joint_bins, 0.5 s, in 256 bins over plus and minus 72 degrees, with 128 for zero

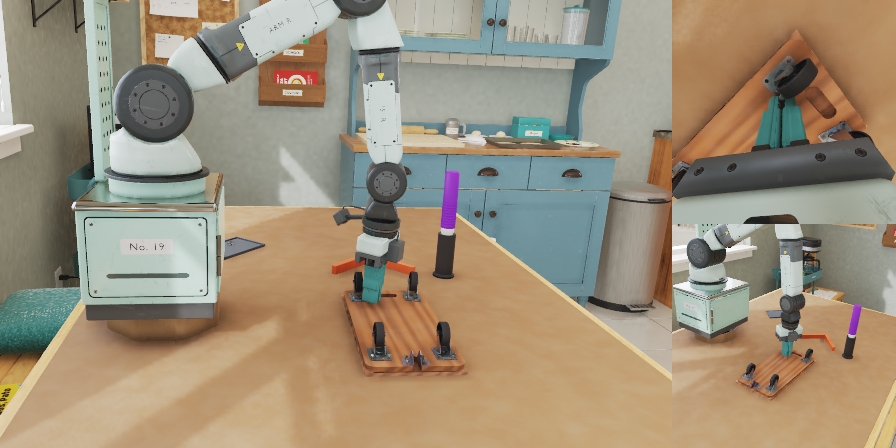R joints -7 53 -1 120 18 10 23, 376 20 31, -5 4 -100, 56 83 0, 6. Camera 144 -1026 453, 14 95 -26, 99 -14 4

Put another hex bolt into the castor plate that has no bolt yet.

128 128 128 128 128 128 128 57
